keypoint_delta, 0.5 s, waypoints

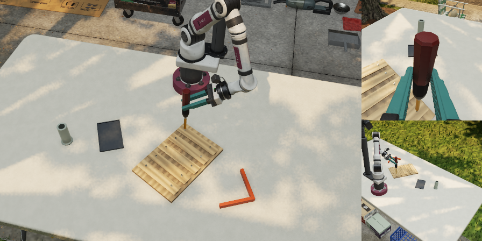R 24 1053 942, -91 42 -4, -5 0 100, 28. Camera 1241, 1 77 63, 100 -1 0

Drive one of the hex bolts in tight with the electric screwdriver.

R500500500499500527501500472
